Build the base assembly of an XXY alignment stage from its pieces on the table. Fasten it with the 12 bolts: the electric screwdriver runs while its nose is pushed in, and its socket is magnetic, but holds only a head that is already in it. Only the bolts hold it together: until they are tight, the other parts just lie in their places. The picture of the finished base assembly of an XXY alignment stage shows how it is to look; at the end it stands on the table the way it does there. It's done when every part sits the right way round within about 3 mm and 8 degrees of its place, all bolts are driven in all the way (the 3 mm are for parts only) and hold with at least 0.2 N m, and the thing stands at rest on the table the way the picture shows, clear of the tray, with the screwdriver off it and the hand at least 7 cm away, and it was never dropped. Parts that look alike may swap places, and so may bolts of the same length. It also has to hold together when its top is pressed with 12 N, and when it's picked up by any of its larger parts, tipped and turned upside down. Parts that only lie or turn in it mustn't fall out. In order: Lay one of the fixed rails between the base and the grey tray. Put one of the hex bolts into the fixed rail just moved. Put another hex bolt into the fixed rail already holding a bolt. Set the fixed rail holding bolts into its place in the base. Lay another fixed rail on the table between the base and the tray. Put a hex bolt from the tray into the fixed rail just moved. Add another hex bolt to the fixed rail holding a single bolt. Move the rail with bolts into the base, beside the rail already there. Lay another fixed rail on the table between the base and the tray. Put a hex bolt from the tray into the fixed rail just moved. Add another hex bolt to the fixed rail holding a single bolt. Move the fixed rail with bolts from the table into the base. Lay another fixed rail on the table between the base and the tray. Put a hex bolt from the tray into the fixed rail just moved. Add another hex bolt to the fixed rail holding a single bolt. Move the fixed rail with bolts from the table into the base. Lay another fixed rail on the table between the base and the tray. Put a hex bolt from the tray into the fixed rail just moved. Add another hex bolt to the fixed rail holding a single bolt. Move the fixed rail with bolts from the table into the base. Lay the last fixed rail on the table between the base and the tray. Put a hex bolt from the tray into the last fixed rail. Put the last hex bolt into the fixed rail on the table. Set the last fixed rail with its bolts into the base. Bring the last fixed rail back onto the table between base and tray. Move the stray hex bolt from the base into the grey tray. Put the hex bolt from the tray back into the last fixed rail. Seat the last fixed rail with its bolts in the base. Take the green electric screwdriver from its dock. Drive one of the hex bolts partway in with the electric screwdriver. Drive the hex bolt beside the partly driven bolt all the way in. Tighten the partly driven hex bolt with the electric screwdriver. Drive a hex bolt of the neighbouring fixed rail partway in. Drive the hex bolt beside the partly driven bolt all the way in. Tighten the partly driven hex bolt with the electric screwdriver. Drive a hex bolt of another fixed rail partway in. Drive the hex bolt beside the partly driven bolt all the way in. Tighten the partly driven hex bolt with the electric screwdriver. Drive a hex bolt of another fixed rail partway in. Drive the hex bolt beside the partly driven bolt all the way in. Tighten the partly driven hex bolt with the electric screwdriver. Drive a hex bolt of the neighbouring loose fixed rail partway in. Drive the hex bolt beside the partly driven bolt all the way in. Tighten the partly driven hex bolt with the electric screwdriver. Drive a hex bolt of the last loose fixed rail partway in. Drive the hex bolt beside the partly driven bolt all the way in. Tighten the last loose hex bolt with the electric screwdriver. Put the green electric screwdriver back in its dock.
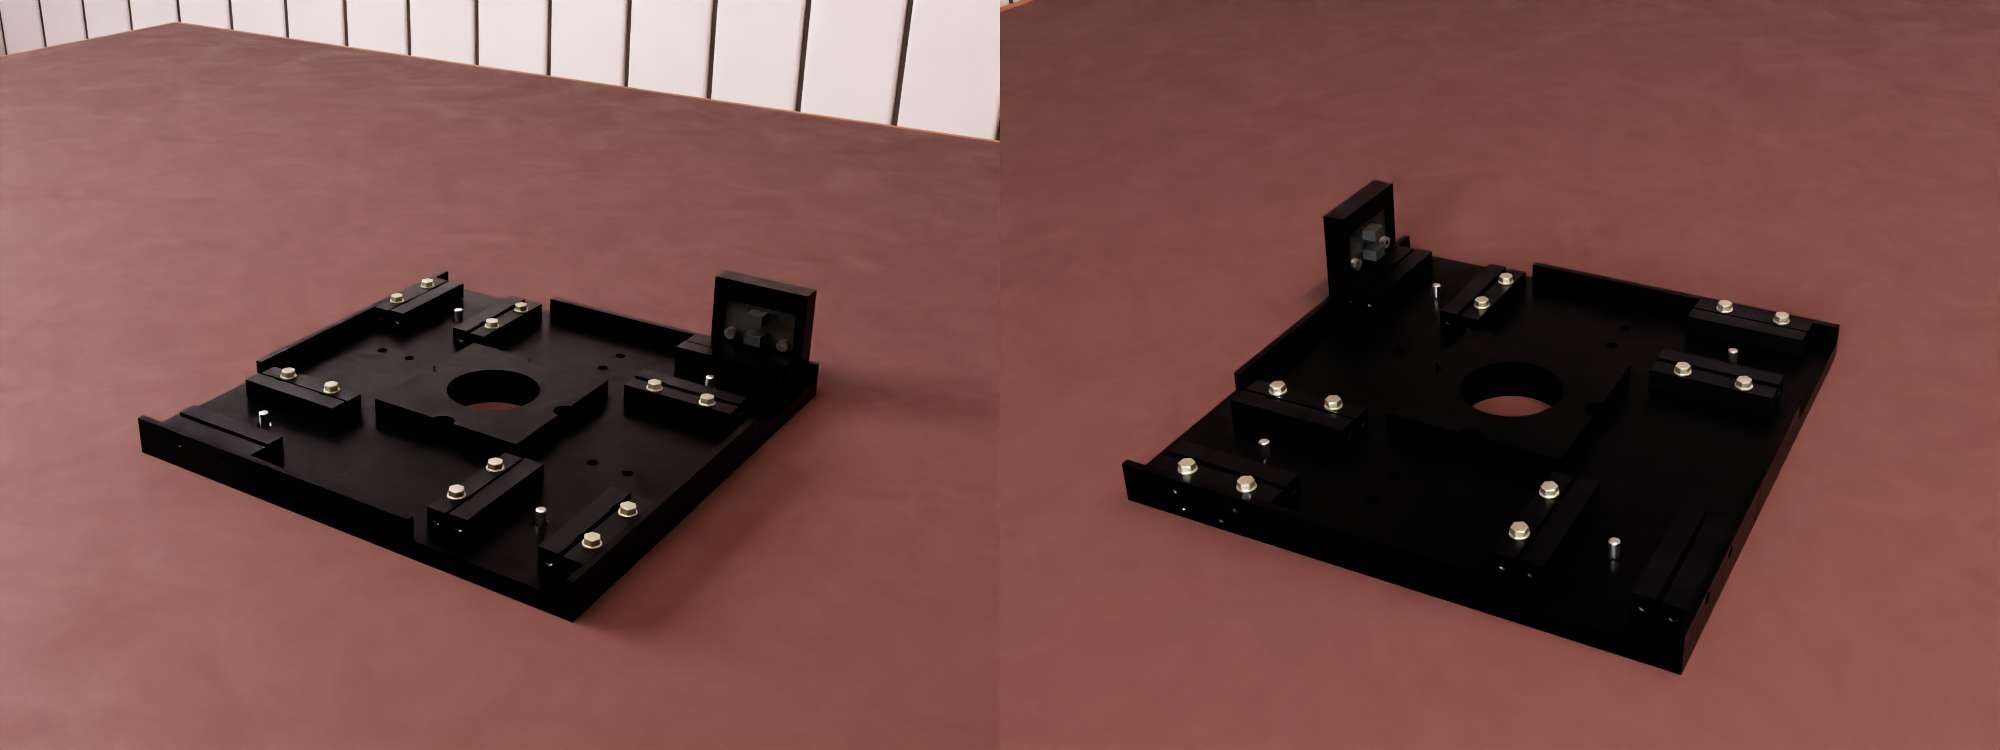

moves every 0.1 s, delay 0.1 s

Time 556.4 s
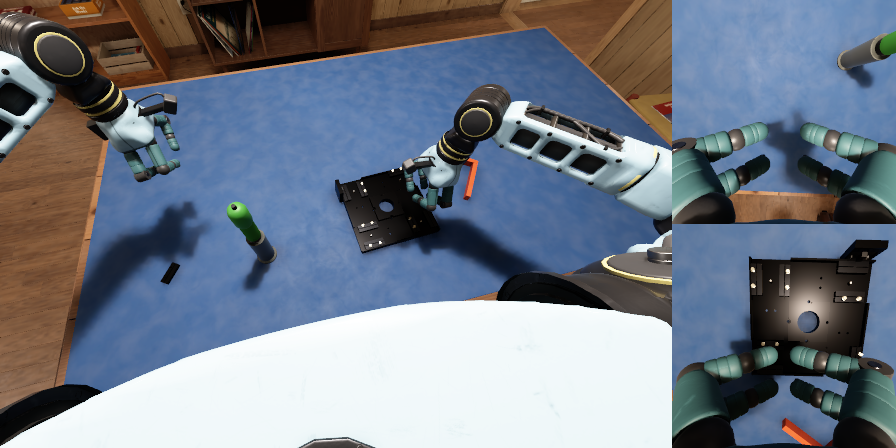C564 R542627330478597493468500595010t519487609i519513609m481513609r481487609e609567282 L416602332512599503528500404027t519521609i519479609m481479609r481521609e379562260

B499531499
B499524500
B500517500
B500509500
